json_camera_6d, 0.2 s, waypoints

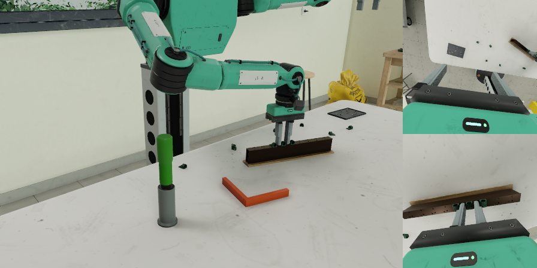R 260 20 1141, 0 93 36, -94 12 -32, 21. L 618 -473 1324, -1 93 37, -76 23 -61, 110. Base. Camera 500, 0 -93 -36
{"right": {"position": [0.260, 0.020, 1.141], "rotation": [0.338, 0.338, -0.878, -0.941, 0.119, -0.317], "gripper": 0.021}, "left": {"position": [0.618, -0.473, 1.324], "rotation": [0.651, 0.284, -0.704, -0.759, 0.230, -0.609], "gripper": 0.110}, "base": [0.000, 0.000, 0.000]}

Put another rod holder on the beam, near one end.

{"right": {"position": [0.255, 0.006, 1.134], "rotation": [0.346, 0.335, -0.876, -0.938, 0.128, -0.322], "gripper": 0.021}, "left": {"position": [0.618, -0.473, 1.324], "rotation": [0.651, 0.284, -0.704, -0.759, 0.232, -0.609], "gripper": 0.110}, "base": [0.000, 0.000, 0.000]}
